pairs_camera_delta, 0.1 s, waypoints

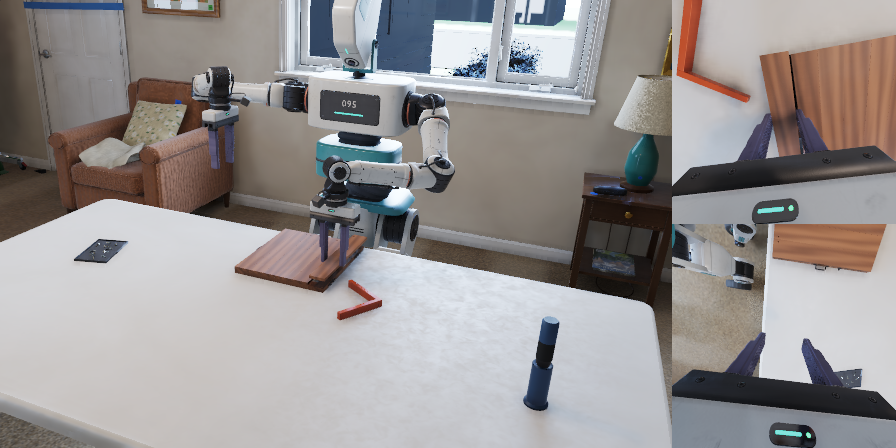R -353 -195 1887, -3 93 37, -40 33 -85, 68. L -7 96 1675, -3 92 38, -91 -18 36, 44. Base. Camera 767, 3 -93 -37

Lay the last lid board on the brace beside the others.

R: position x=+0 y=+0 z=+0 rotation rx=+0.3 ry=+0.2 rz=-0.3 | L: position x=-2 y=+5 z=+3 rotation rx=+0.2 ry=-1.0 rz=+0.2 grip=-13 | base forward=+0 left=+0 turn_left=+0.0
